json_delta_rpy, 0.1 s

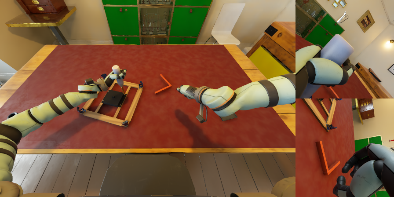R 454 -180 142, 43 -20 -88, 64 75 15, 2, tips 15 29 91, 16 50 92, 5 37 62. L 525 94 200, -11 -99 6, -99 10 -6, 0, tips 30 -55 85, 17 -29 60, 5 -29 60. Base. Head 0 46. Camera 169 0 540, 55 0 -84, 0 -100 0

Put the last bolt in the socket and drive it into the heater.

{"right": {"position": {"x": 2.3, "y": -11.2, "z": 3.3}, "rotation": {"roll": 1.8, "pitch": 3.4, "yaw": -1.5}}, "left": {"position": {"x": -0.2, "y": -0.4, "z": 0.1}, "middle": {"middle_x": -1.2, "middle_y": 0.0, "middle_z": 0.0}}}
